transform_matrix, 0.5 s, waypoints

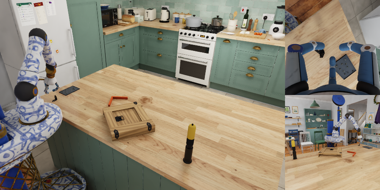R 385 377 71, -5 34 -94, 89 44 11, 41, tips 0 -31 137, 24 14 134, -24 14 133. Base. Camera -387 -1091 868, 71 51 -49, 58 -81 0
matrix: -0.454 0.890 -0.055 0.385 0.828 0.443 0.344 0.377 0.330 0.111 -0.937 0.071; gripper: 0.041; thumb: 0.000 -0.031 0.137; index: 0.024 0.014 0.134; middle: -0.024 0.014 0.133
base: 0.000 0.000 0.000

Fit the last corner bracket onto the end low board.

matrix: -0.145 0.986 -0.081 0.402 0.815 0.165 0.556 0.322 0.561 0.015 -0.828 0.062; gripper: 0.028; thumb: 0.000 -0.026 0.131; index: 0.014 0.008 0.128; middle: -0.014 0.008 0.128
